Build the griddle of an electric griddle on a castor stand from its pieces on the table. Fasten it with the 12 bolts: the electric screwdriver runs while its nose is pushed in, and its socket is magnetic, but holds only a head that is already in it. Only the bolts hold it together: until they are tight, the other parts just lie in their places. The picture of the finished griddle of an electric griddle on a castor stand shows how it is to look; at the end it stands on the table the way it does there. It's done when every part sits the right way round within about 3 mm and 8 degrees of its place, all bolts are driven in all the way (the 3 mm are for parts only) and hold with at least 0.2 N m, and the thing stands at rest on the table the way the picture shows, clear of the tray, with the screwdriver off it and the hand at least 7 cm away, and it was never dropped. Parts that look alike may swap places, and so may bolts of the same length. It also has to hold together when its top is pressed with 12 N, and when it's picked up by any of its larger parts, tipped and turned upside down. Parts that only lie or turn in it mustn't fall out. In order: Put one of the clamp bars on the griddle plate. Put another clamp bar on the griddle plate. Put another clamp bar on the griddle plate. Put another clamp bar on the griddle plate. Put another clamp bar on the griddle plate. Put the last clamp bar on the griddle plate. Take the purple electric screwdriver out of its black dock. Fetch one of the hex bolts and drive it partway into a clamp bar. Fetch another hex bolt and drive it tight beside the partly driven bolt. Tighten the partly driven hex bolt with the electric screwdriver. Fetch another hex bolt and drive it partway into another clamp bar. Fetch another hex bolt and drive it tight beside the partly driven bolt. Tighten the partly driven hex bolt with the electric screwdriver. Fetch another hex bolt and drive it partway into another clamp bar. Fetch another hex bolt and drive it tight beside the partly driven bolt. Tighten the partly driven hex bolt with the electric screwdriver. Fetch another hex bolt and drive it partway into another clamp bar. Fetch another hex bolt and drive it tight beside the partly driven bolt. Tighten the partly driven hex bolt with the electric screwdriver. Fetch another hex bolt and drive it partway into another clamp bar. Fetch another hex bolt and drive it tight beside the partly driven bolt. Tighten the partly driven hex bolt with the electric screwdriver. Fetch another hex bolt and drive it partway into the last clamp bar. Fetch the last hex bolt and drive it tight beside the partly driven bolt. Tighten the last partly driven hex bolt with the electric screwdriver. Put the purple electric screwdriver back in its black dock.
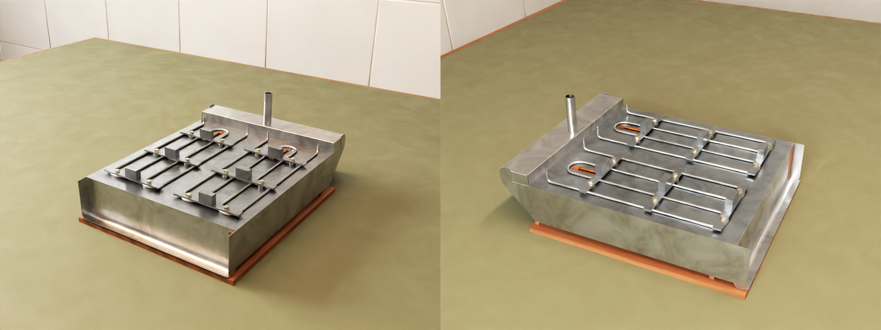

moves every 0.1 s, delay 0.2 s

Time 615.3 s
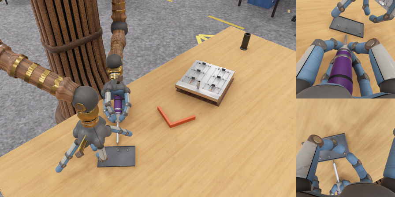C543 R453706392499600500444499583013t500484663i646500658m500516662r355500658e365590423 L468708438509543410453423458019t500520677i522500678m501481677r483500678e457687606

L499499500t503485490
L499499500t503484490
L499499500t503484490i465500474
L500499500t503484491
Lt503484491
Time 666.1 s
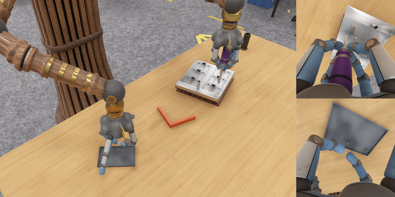C543 R472713407499600500406499534012t500484663i646500657m500516663r354500658e380595424 L588672490504600497418502443019t500519677i521500677m500481677r483500677e562618593

Lt503488493
Lt503488493
Lt503488493
Lt503488493
Lt503488493
Lt503488493
Lt503488493
Lt503488493
Lt503488493
L499499501t503488493
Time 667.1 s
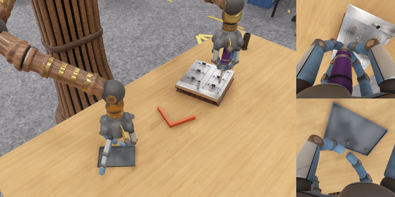C543 R472713407499600500406499534012t500484663i646500657m500516663r354500658e380595424 L588673490505600498418503443019t500519677i521500677m500481677r483500677e562618593

L499500500t503488493
L499501499t503488493i468494478e500497495
L498502498t503488493
L498502498t503488493
L498501498t503488493
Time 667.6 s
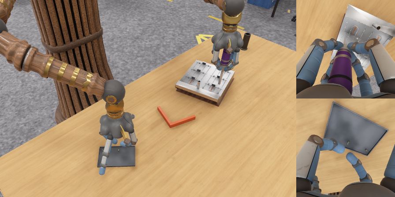C543 R472713407499600500406499534012t500484663i646500657m500516663r354500658e380595424 L588674489505600498418503443019t500519677i521500677m500481677r483500677e562618593

L499500499t503488493
L499500500t503489493
L499501501t503489493
Lt503489493
L500500501t503488494
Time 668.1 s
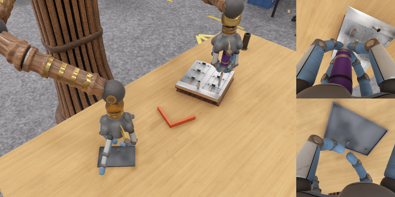C543 R472713407499600500406499534012t500484663i646500657m500516663r354500658e380595424 L588676488505600498418503443019t500519677i521500677m500481677r483500677e562619592

Lt503488494m506529480
Lt503488494
L498498501t503489493m506528480
Lt503489493i469494479
L499498500t503489493
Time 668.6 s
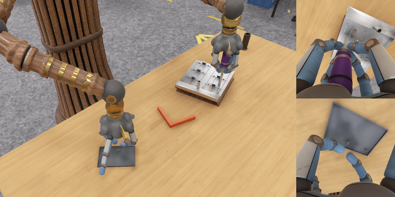C543 R472713407499600500406499534012t500484663i646500657m500516663r354500658e380595424 L588676488505600498418503443019t500519677i521500677m500481677r483500677e561619592

L500498500t503489494
L501498501t503489494m505529480
Lt503489494
L499498503t503488494i468494478r520496488
Lt503488494
